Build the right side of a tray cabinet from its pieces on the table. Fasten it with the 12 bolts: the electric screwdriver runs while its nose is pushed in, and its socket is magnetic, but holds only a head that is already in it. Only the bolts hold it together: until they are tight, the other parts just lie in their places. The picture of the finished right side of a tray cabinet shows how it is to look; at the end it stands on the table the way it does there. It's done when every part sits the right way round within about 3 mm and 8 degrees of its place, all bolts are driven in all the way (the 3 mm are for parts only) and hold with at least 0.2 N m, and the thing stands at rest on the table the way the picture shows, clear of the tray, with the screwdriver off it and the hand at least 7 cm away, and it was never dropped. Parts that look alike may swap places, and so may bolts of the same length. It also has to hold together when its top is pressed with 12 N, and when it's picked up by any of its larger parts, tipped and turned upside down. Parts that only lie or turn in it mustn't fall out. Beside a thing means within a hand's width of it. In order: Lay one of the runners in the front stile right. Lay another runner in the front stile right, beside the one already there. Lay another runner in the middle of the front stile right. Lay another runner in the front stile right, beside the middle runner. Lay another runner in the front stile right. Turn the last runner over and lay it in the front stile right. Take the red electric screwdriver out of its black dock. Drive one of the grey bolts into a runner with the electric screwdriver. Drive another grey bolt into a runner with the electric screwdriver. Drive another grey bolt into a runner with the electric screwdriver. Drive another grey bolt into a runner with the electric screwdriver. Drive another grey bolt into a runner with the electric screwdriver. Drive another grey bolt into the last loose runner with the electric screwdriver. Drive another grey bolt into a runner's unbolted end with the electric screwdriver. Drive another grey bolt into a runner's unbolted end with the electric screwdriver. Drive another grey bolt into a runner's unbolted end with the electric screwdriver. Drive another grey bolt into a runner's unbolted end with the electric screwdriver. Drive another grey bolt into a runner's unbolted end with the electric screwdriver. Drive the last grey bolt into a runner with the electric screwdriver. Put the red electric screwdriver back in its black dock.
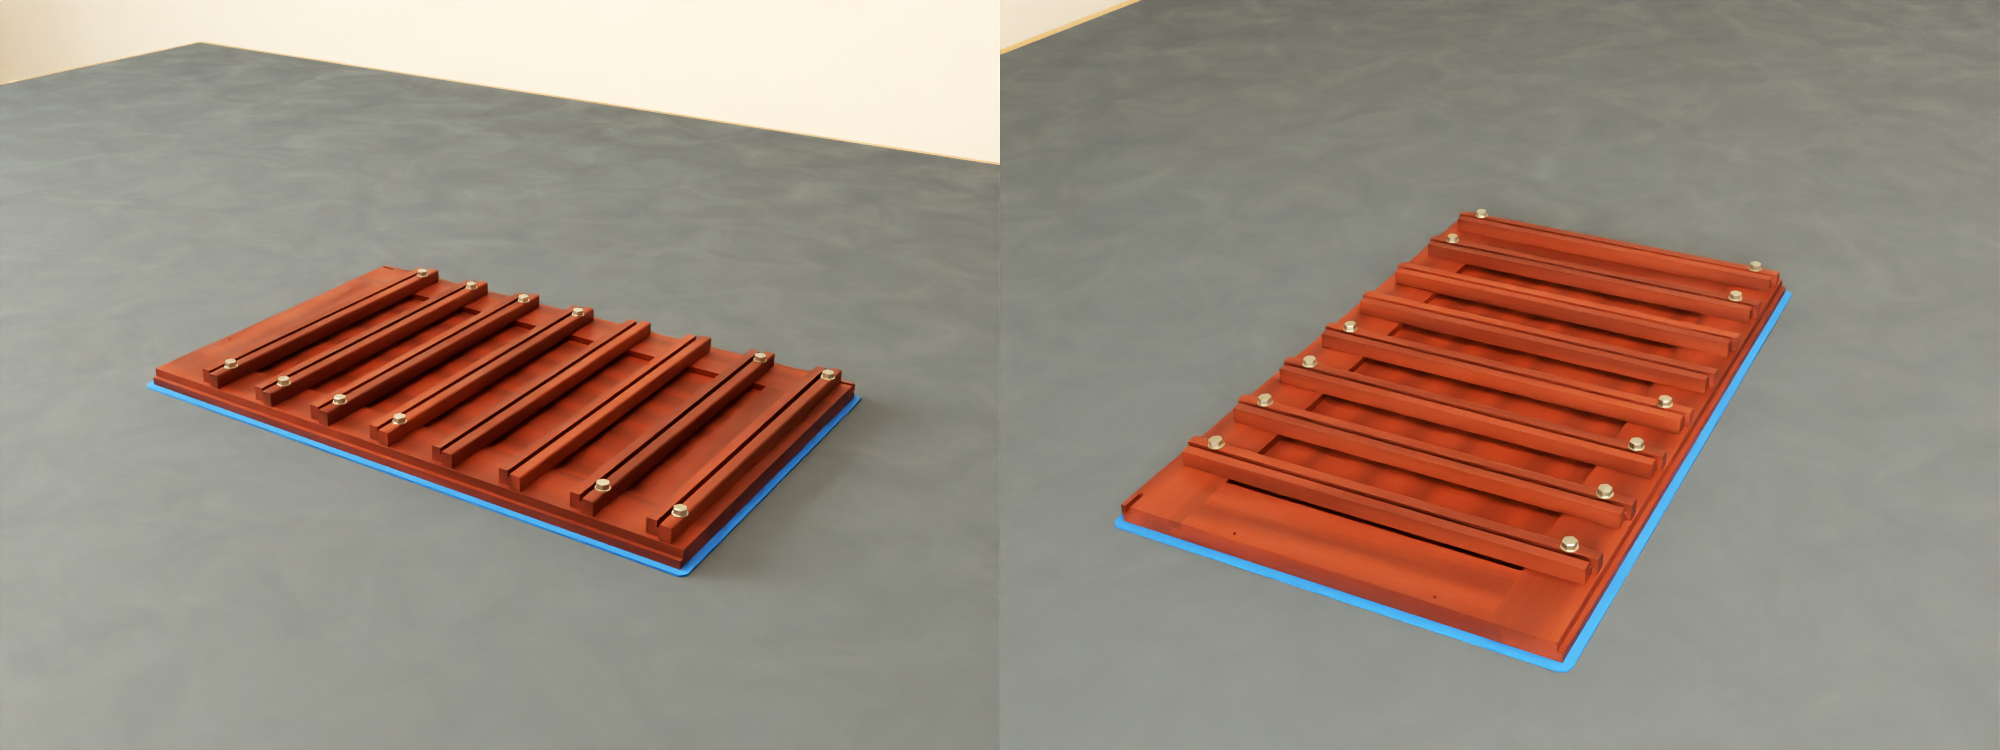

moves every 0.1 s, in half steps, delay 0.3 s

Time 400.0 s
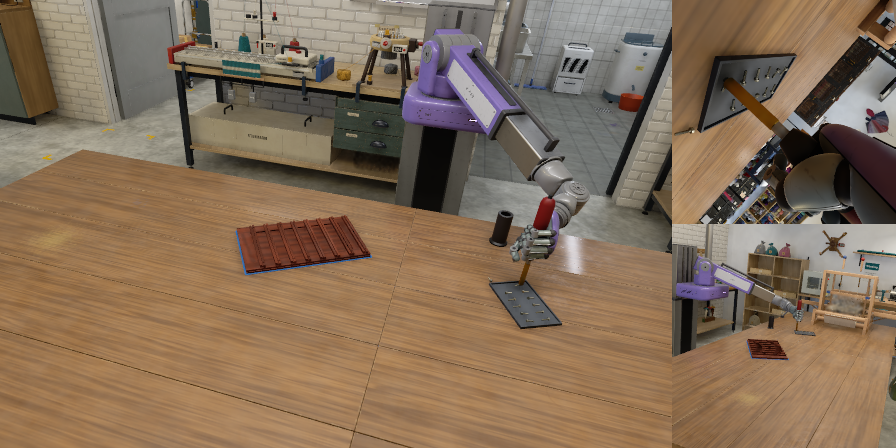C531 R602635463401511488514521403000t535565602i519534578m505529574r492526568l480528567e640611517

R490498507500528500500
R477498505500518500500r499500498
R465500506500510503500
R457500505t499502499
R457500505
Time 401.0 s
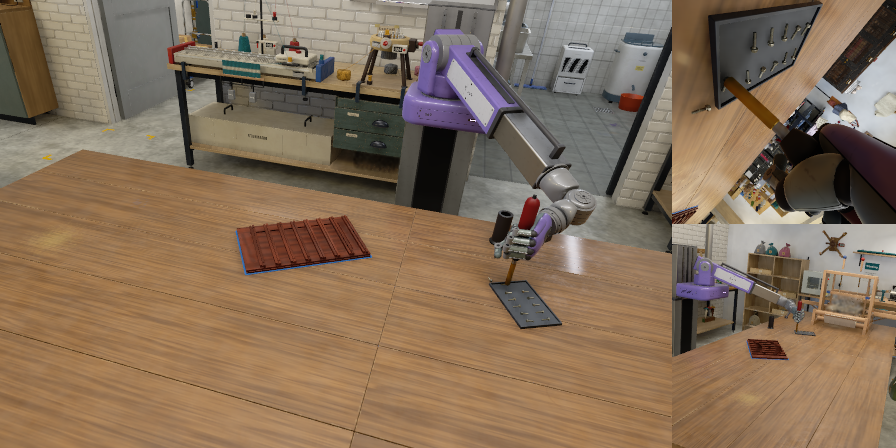C531 R593635467402511515488521403000t535565602i519534578m505529574r491526568l480528567e637611508

R487498501
R492496500r500500499
R496492501
R501488501
R506484500
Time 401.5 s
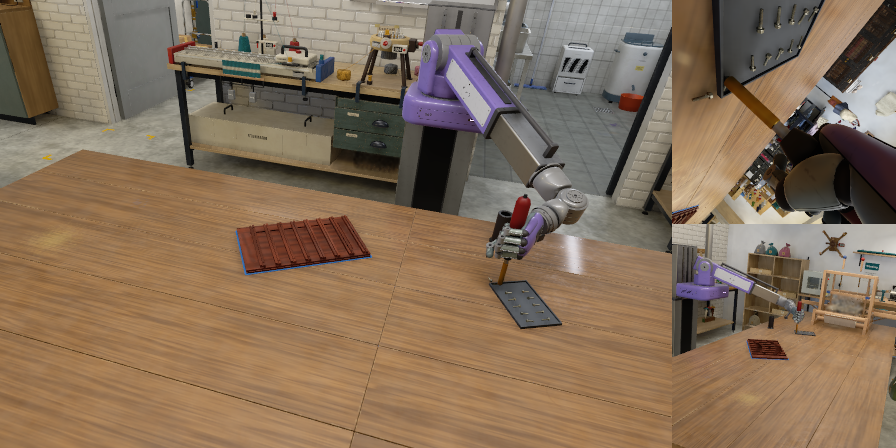C531 R589635467402512515488521403000t535565602i519534578m505529574r491526568l480528567e633611509

R507486499r501500498
hold
R501494501
hold
hold
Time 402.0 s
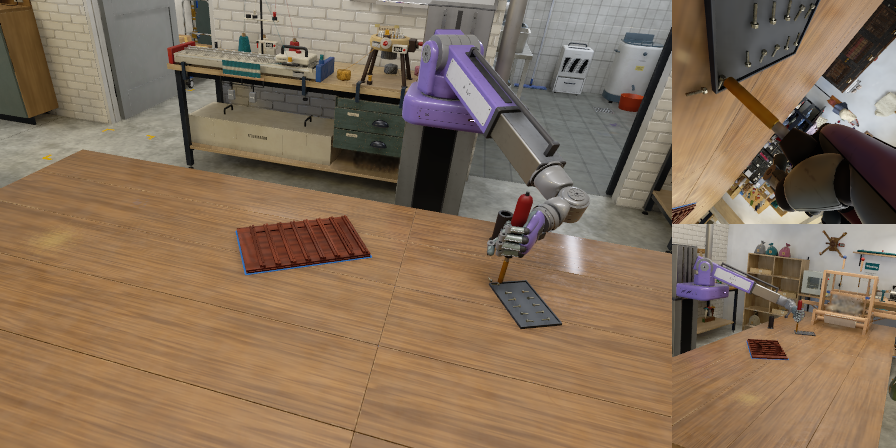C531 R590633466402511515488522403000t535565602i519534578m505529574r492526568l480528567e634610508

Rr499500499
hold
hold
hold
Rr500500498
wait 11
Rr499500498
Rt500502499l501501487
hold
hold
hold
Rl502501486
Rt499502499r500500498
hold
hold
hold
R500498503
R507502504t498502499r500500499
R511506506
R507508504
R499508501
R493504501
